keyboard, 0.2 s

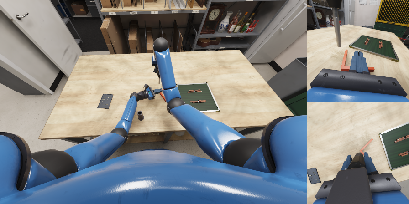R 47 504 581, 5 94 34, 99 -1 -12, 37. L 60 682 524, 90 16 41, 40 7 -91, 2. Base. Camera 773, 0 86 52, 100 0 0

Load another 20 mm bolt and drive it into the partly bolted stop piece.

R> a34 r5 w1 x10 L> a39 f3 w19 q4 l3 x2
